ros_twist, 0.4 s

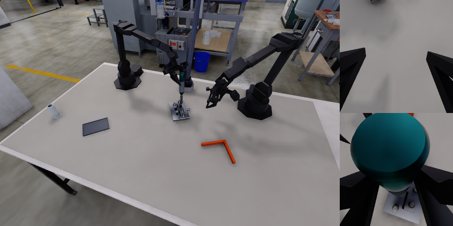R 223 24 207, 43 55 -71, 78 -63 -2, 31. L 238 192 113, 1 -32 -95, -100 0 -1, 66. Camera 967 231 738, -66 -25 -71, -34 94 -2

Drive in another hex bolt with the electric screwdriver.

right_twist: {linear: {x: 0.002, y: 0.000, z: -0.010}, angular: {x: -0.02, y: 0.00, z: -0.01}}
right_gripper: {position: 0.026}
left_twist: {linear: {x: 0.000, y: 0.000, z: 0.000}, angular: {x: 0.00, y: 0.00, z: 0.00}}
left_gripper: {position: 0.066}
